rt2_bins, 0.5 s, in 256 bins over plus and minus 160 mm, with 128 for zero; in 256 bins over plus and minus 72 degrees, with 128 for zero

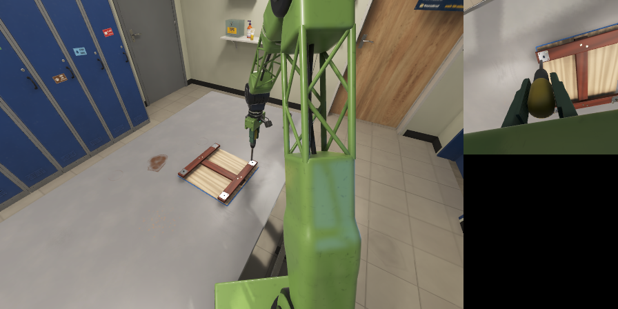R 753 11 177, -3 -2 -100, -77 64 1, 34. Base. Head -5 42. Camera 23 187 748, 74 -7 -67, -9 -100 0

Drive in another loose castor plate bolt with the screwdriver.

0 128 128 128 128 128 128 200 128 128 128 128 128
